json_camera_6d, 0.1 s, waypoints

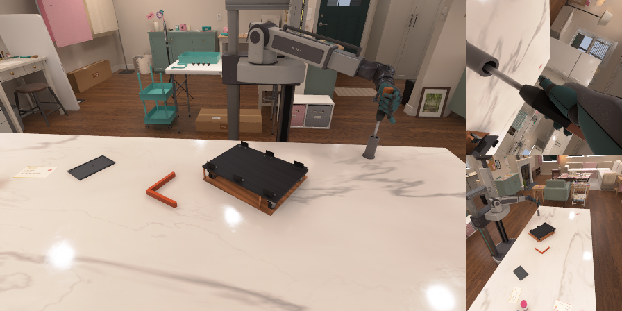R 536 -166 952, -80 52 -29, 56 49 -66, 0, tips 65 96 79, 21 41 86, 5 33 79, -11 31 73, -28 39 72. Base. Camera 573, -1 -86 -52
{"arm": {"position": [0.536, -0.166, 0.952], "rotation": [0.203, 0.693, 0.692, 0.564, 0.494, -0.661], "gripper": 0.000, "thumb": [0.065, 0.096, 0.079], "index": [0.021, 0.041, 0.086], "middle": [0.005, 0.033, 0.079], "ring": [-0.011, 0.031, 0.073], "little": [-0.028, 0.039, 0.072]}, "base": [0.000, 0.000, 0.000]}

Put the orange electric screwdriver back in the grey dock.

{"arm": {"position": [0.536, -0.153, 0.962], "rotation": [0.205, 0.691, 0.693, 0.563, 0.496, -0.661], "gripper": 0.000, "thumb": [0.064, 0.095, 0.080], "index": [0.021, 0.039, 0.081], "middle": [0.005, 0.033, 0.072], "ring": [-0.011, 0.031, 0.068], "little": [-0.028, 0.038, 0.069]}, "base": [0.000, 0.000, 0.000]}
